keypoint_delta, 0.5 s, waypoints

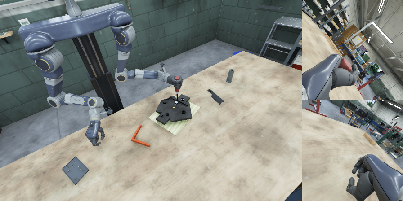R -388 727 453, 8 98 -17, -28 -14 -95, 4, tips 18 33 106, 18 61 108, 7 43 74, -10 40 66, -22 39 60. L 95 580 733, -8 -12 -99, -99 10 7, 0, tips 36 -63 102, 20 -34 73, 6 -34 72, -9 -30 66, -21 -29 64. Base. Camera 829, -8 68 73, 99 12 0

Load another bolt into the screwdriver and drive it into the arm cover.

R437521462498497478477497491t500500500i500500499m500500500r500500499l500500499 L500506500496496501505495500t497497499i502490485m499489483r498486488l499490483 B500500500
